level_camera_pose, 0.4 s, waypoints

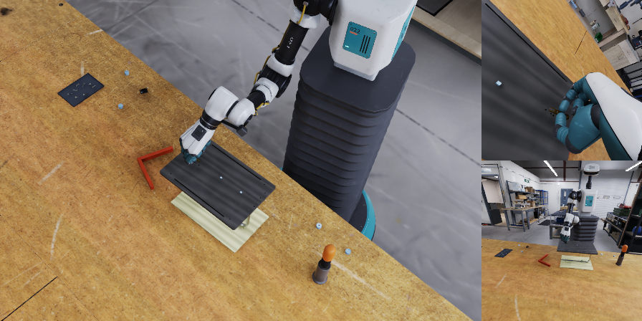R -71 1510 1074, -14 99 8, -63 -3 -77, 0, tips 18 36 107, 19 53 108, 7 44 68, -10 41 61, -21 41 54. Base. Camera 1703, 4 81 58, 100 -5 0
R482878519486599508437497423000t500500500i500500500m500500500r500500500l500500500 B500500500

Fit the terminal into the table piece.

R484879517486599508437497422000t500503498i500498499m500500499l500500499
